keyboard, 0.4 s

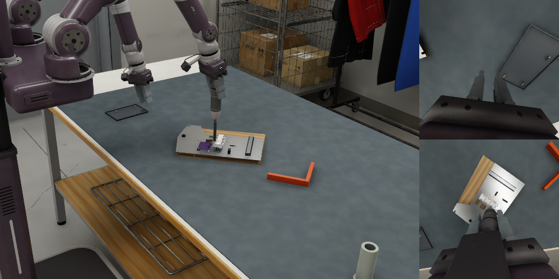R 42 629 1599, 21 97 13, 55 -1 -83, 36. L -236 775 1872, 20 98 -1, -78 16 60, 24. Base. Camera 845, 1 45 89, 100 -2 0

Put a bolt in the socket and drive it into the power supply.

R> x10 L> a3 f17 w36 i7 e11 j4
